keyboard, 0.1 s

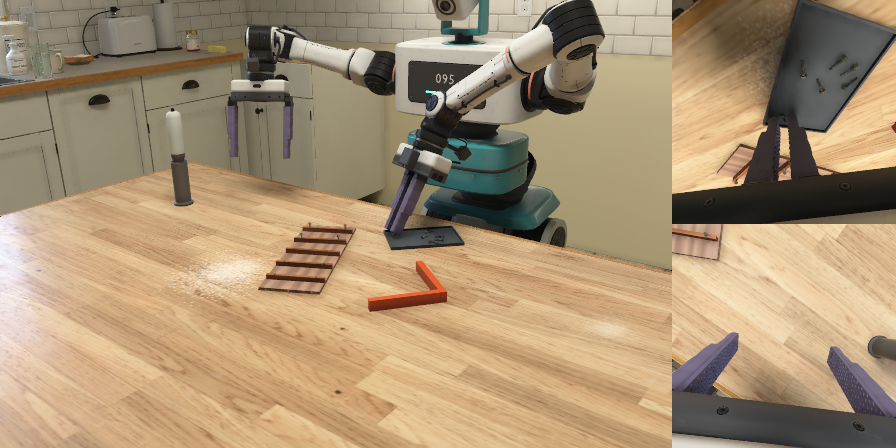R -191 387 1516, -5 97 -23, -97 0 23, 117. L 104 492 1283, -41 88 -23, 48 0 -88, 11. Base. Camera 1275, -1 35 94, 100 3 0

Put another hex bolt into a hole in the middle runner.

L> d1 f1 x1
